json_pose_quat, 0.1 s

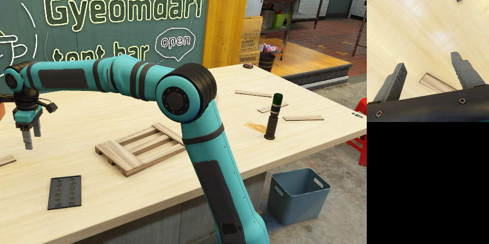R 777 368 107, 1 0 -100, -82 57 0, 70. Base. Camera -274 584 725, 68 -56 -47, -60 -80 7
{"arm": {"position": [0.777, 0.368, 0.107], "rotation": [0.003, -0.461, 0.887, 0.000], "gripper": 0.070}, "base": [0.000, 0.000, 0.000]}

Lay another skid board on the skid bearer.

{"arm": {"position": [0.798, 0.434, 0.101], "rotation": [0.005, -0.563, 0.827, 0.003]}}
